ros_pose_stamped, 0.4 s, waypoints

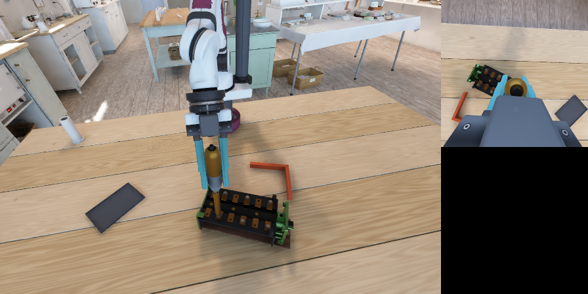R 510 -97 226, 45 -3 -89, -6 -100 0, 30. Camera 762 -117 539, -74 10 -66, 17 98 -4
pose: {position: {x: 0.5095, y: -0.0974, z: 0.2255}, orientation: {x: 0.972, y: -0.028, z: 0.234, w: 0.007}}
gripper: {position: 0.0298}

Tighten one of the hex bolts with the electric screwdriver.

pose: {position: {x: 0.5097, y: -0.0975, z: 0.2242}, orientation: {x: 0.972, y: -0.027, z: 0.234, w: 0.007}}
gripper: {position: 0.0000}
